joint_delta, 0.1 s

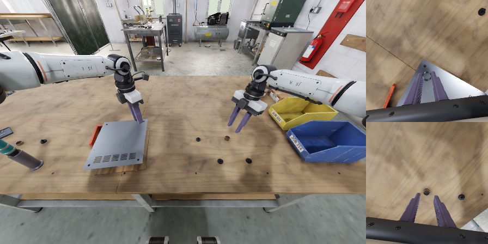R joints 91 37 -100 64 -75 82 -94, 560 -253 87, -9 15 -98, -87 -50 0, 40. L joints 104 26 -119 65 -69 75 -12, 586 221 114, 0 0 -100, -71 -71 0, 25. Torso joints 320. Base. Head 0 45. Camera 151 0 531, 71 0 -71, 0 -100 0

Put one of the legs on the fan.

L498497501495501500499476
